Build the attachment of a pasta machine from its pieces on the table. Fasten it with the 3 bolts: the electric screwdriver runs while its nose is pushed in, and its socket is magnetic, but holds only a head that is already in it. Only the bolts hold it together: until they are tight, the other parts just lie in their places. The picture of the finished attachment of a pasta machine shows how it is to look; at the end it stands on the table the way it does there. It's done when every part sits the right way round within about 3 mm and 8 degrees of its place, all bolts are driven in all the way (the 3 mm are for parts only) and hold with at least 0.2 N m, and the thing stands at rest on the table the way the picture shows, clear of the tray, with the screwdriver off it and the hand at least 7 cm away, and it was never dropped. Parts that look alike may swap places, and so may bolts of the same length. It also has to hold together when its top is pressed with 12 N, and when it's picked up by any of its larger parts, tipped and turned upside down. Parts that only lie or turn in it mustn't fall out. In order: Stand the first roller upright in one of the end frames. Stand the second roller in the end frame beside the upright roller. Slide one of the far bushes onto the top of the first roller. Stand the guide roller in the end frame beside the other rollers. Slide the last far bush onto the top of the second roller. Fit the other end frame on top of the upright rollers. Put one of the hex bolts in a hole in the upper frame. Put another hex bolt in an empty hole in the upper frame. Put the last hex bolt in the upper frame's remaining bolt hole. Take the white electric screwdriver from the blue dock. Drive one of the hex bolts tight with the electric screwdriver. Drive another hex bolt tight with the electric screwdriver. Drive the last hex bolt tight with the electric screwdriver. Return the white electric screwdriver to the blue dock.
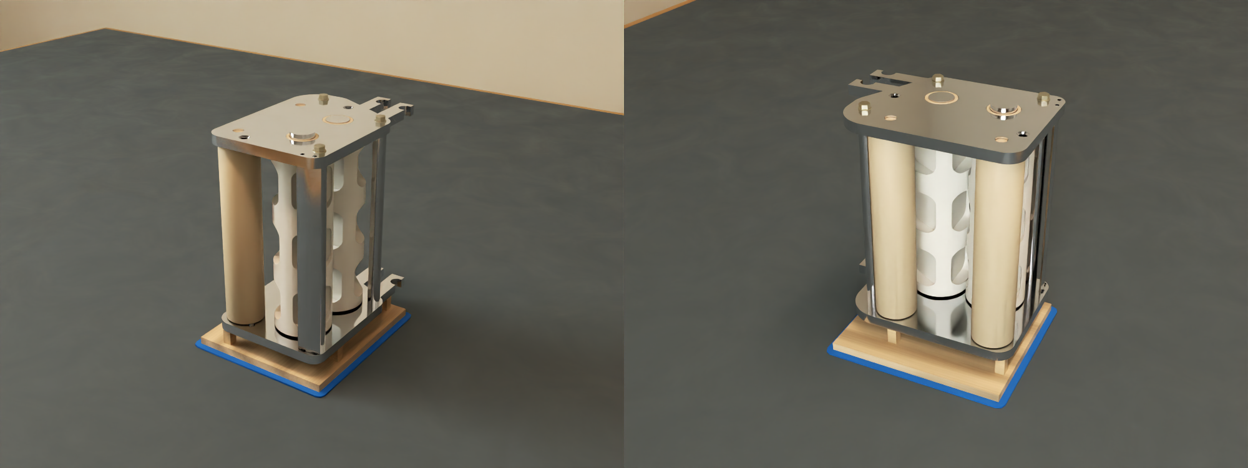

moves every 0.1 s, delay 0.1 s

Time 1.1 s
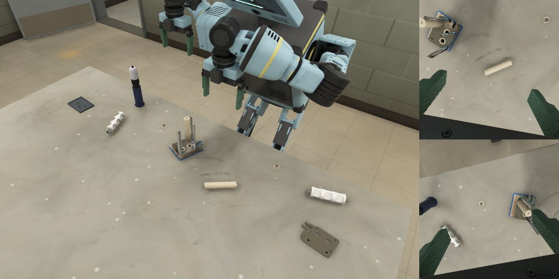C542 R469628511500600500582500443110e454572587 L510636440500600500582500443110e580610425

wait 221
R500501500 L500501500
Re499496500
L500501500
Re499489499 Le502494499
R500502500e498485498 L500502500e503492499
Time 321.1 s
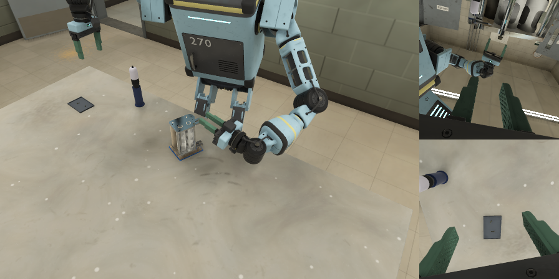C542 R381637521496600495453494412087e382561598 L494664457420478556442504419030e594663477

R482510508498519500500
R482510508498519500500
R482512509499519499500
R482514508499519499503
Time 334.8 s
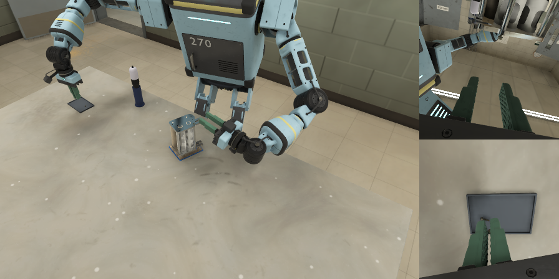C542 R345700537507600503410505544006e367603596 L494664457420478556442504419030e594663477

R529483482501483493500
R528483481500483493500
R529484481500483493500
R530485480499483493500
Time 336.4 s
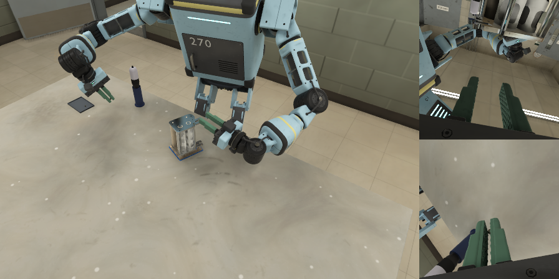C542 R400678501541590518427544447006e370638568 L494664457420478556442504419030e594663477

R533495477494485490500e506503471
R532495477494485490500
R533496478494485491500
R534496477493486491500
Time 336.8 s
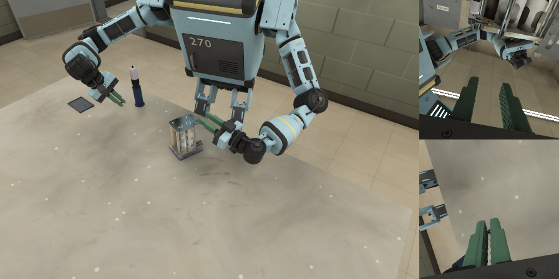C542 R414675491549585521448548429006e374640555 L494664457420478556442504419030e594663477

R535496476492486490500
R534497477492486490500e513501472
R533497478493486490500
R531496478492487490500
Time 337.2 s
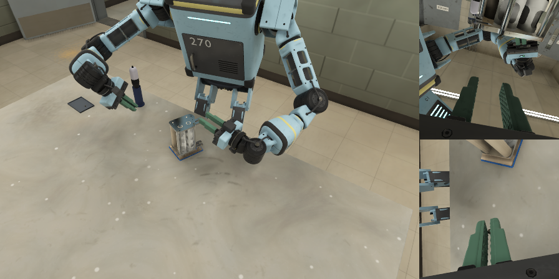C542 R429674481556580524472545415006e380644542 L494664457420478556442504419030e594663477

R531497479492487490500
R531497479491488490500
R531498479491488489500
R530499479491488489500
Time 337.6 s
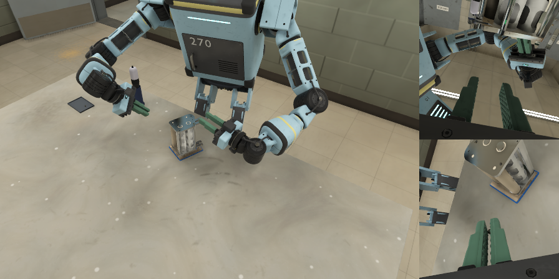C542 R443672472562574526496537407006e388646531 L494664457420478556442504419030e594663477

R529498479491488489500
R529498480490488490500
R529497481490489490500
R528498482490489489500
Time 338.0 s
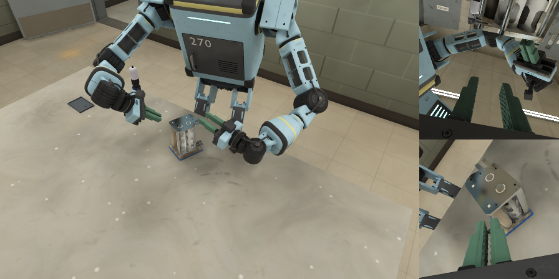C542 R456672463569566529519522404006e399647521 L494664457420478556442504419030e594663477

R524499484490490490500
R521499487491492491500
R515499490494494493500
R510500493496496496500
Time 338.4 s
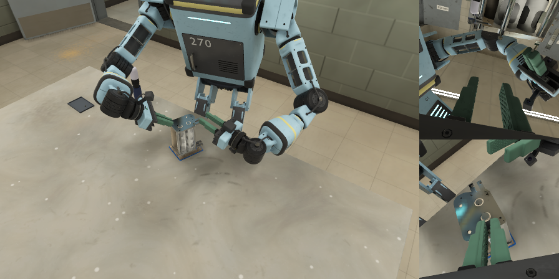C542 R466671456574560531535505406006e408648514 L494664457420478556442504419030e594663477

R505500496497498498500
R502500499
hold
hold
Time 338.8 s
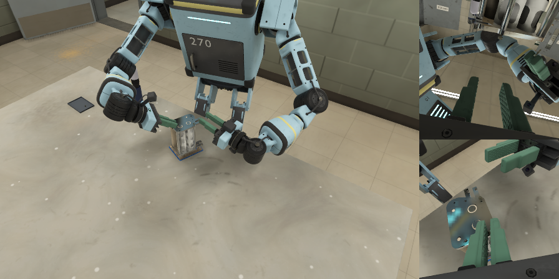C542 R469671454575558531539499408006e411647512 L494664457420478556442504419030e594663477

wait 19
R500500500501500499500
R500498500501500498500
R501496500502500496500
R501494500503500492500
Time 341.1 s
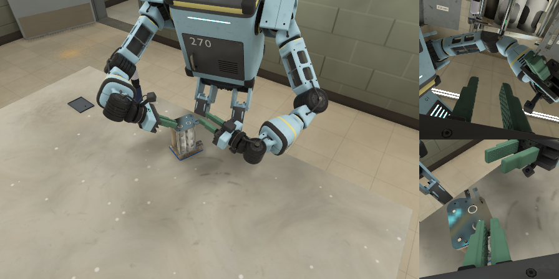C542 R469671454576557532539500408006e411647512 L494664457420478556442504419030e594663477

R502493501505500488500
R502493501506500485500
R501495500507500484500
R501499500507500484500
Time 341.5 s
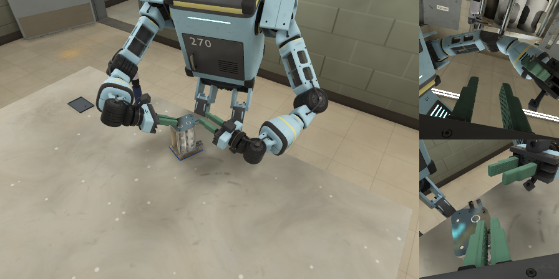C542 R470668454584542535538500408006e413649512 L494664457420478556442504419030e594663477

R503503501506500486500
R504508501504500490500
R505510502503500493500
R506510503
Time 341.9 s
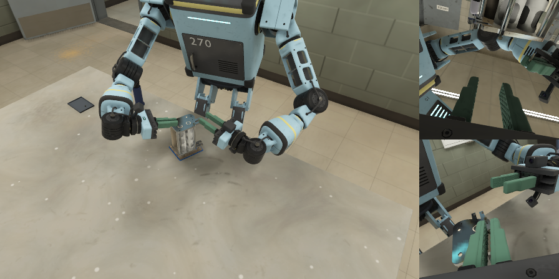C542 R471669454590521538538500408006e418651511 L494664457420478556442504419030e594663477

R506509502
R504507501500500500500
R502505501
hold
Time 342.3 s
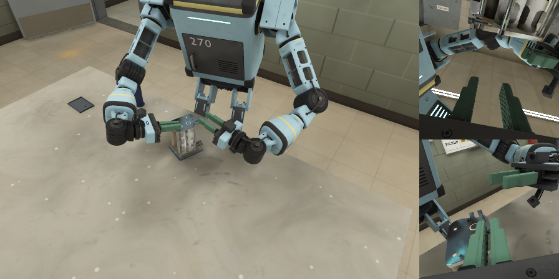C542 R473673455591517538538500408006e420653511 L494664457420478556442504419030e594663477

hold
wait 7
R500501500
R500503501
R500505501
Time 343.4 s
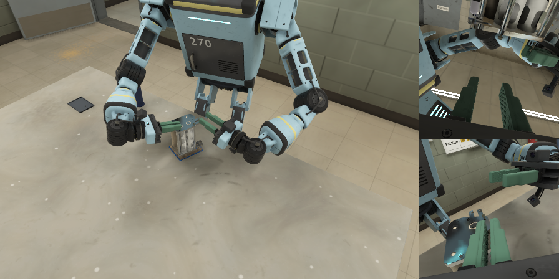C542 R473673455591517538538500408006e420654511 L494664457420478556442504419030e594663477

R500505500
R501504499
R500504499
R500505500
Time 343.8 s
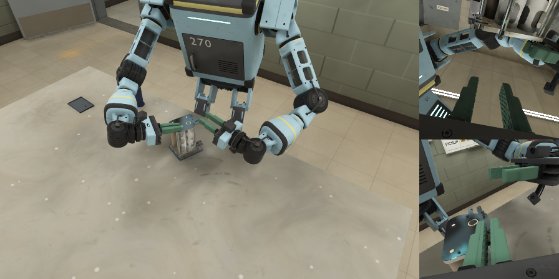C542 R473675455591517538538500408006e421654511 L494664457420478556442504419030e594663477

R500505500
hold
R500500500
hold
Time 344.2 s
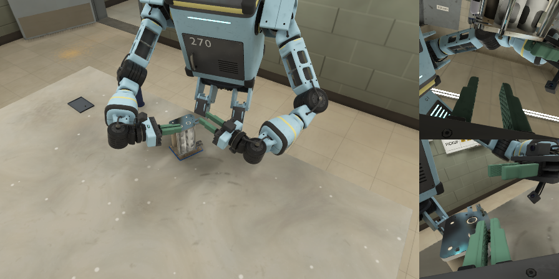C542 R473676455591516538538500408006e422654511 L494664457420478556442504419030e594663477

hold
hold
hold
hold
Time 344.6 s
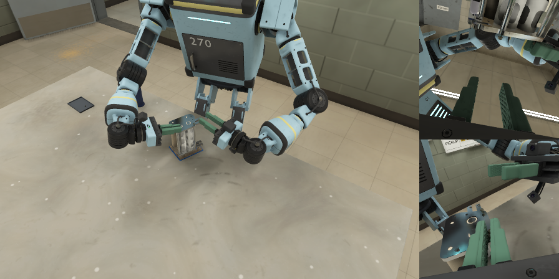C542 R473676455591517538538500408006e421654511 L494664457420478556442504419030e594663477

hold
R500500500500500500514
R500500499500500499506
hold
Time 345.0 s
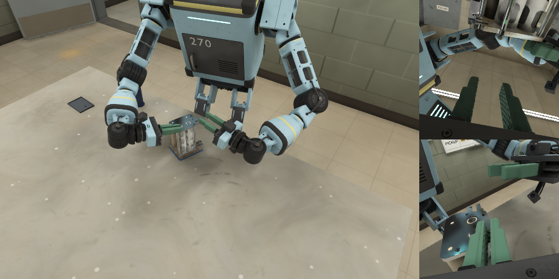C542 R473676455591517538538500408007e422654511 L494664457420478556442504419030e594663477

hold
hold
hold
R498499500500500500506
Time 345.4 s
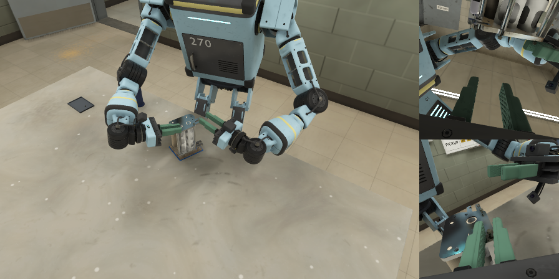C542 R473676455591516538538500408012e422653511 L494664457420478556442504419030e594663477

R495496499
R491494497500500500517
R489491496
R486486495
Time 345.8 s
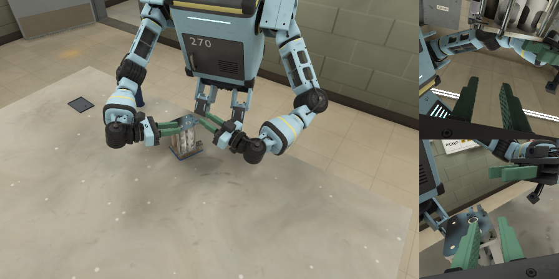C542 R471674454591516538538500408030e421652510 L494664457420478556442504419030e594663477

R485483494
R486482494
R489485495
R492489497
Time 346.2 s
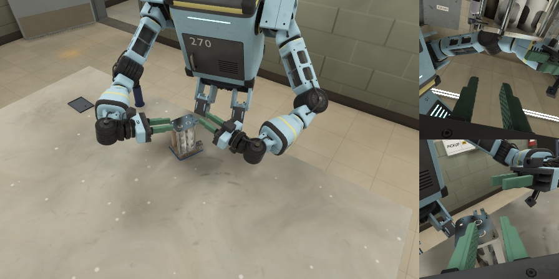C542 R465668452591516538538500408030e419648508 L494664457420478556442504419030e594663477

R495494498
hold
R500499500
hold
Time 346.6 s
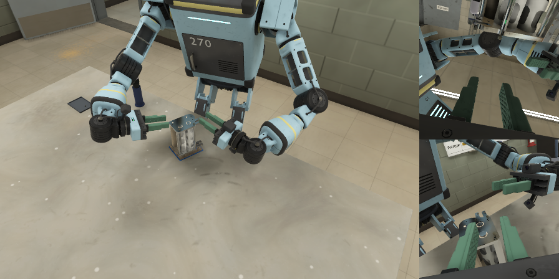C542 R463665451591516538538500408030e419645507 L494664457420478556442504419030e594663477

hold
hold
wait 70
R499500500500500501503
R498501501502501502500
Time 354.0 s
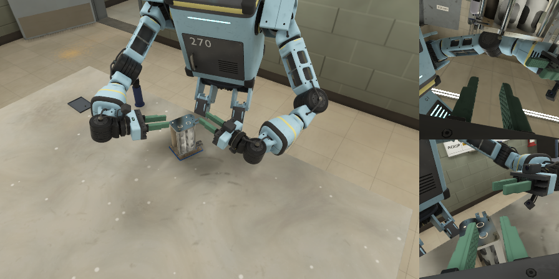C542 R463665451591517538538500408030e418646507 L494664457420478556442504419030e594663477

R496501503504501504506
R494501506508501506500
R491500508511502509503
R489501509513503511500e480500511
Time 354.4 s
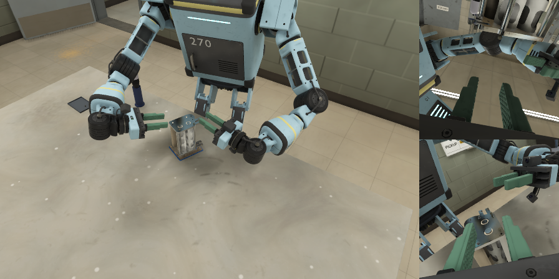C542 R461665453590520538536511407039e416646509 L494664457420478556442504419030e594663477

R487501510514503511503
R486501511514504511500
R487502512514504512500
R487502512514504512500
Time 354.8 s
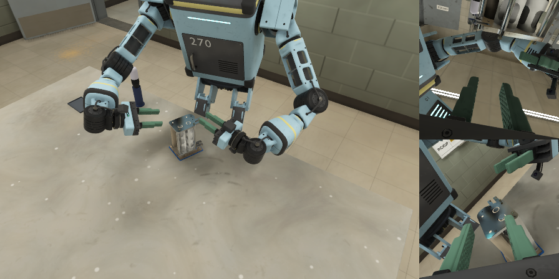C542 R455666458588527538527535411042e408647513 L494664457420478556442504419030e594663477

R486502511514505512505
R485502511514505512500
R484502512514505512503
R484501512514506512500
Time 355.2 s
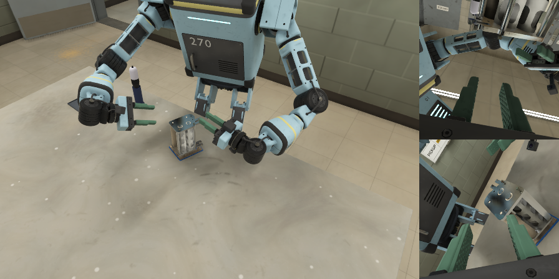C542 R449667463585535538513557419050e401646518 L494664457420478556442504419030e594663477

R484501512514506512500
R485502511513506512500
R485502512513507512505
R484502512513508512500
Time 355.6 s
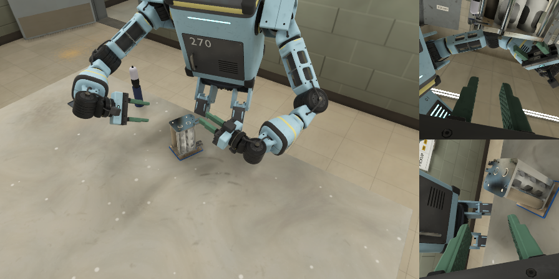C542 R442667468582543538493573432055e394645523 L494664457420478556442504419030e594663477

R483502513513508512500
R484501513512507511500
R484502514512508511505
R483502514512508512500
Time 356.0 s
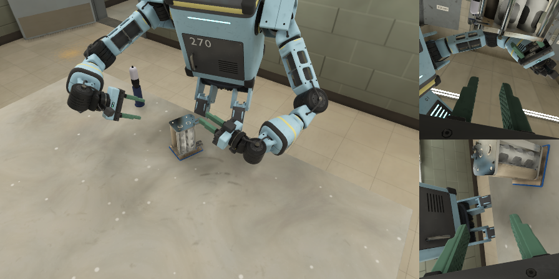C542 R435668473578550538472581449060e387642529 L494664457420478556442504419030e594663477

R483502514512509512500
R483502513512509512500
R483503513512509512504
R483502513511510511500
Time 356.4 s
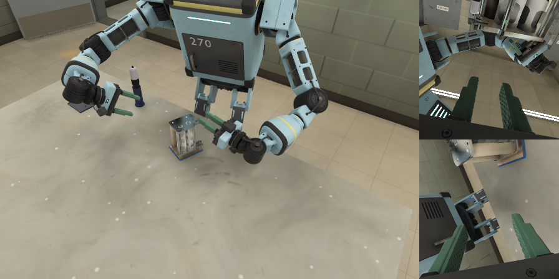C542 R428669479573557537451582469064e381639536 L494664457420478556442504419030e594663477

R483502513511510511503
R483503514511510512500
R483503513511510512500
R482502513510511511500
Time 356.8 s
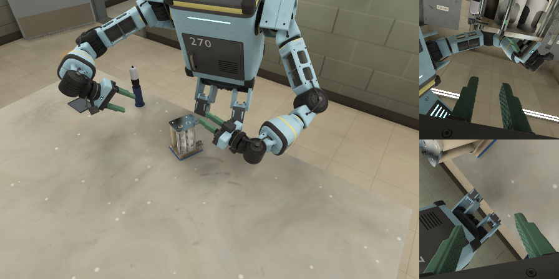C542 R421670485568564536434575491067e377636542 L494664457420478556442504419030e594663477

R482502513510511511504
R483503514510512512500
R483503514510512512503
R483503514509512511500e492489515
